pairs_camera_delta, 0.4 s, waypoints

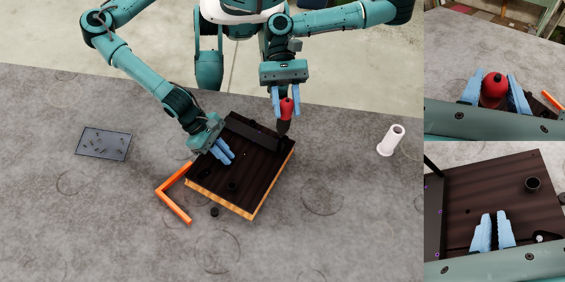R 43 45 1165, 62 67 41, -48 73 -48, 11. L 177 -68 1013, 8 98 -16, -100 8 1, 34. Base. Camera 1830, 0 -54 -84

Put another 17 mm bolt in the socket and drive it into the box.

R: position x=-4 y=+13 z=+23 rotation rx=+1.7 ry=-1.9 rz=+1.3 | L: position x=-5 y=-3 z=+5 rotation rx=+0.6 ry=+1.1 rz=+0.1 grip=-24 | base forward=+0 left=+0 turn_left=+0.0
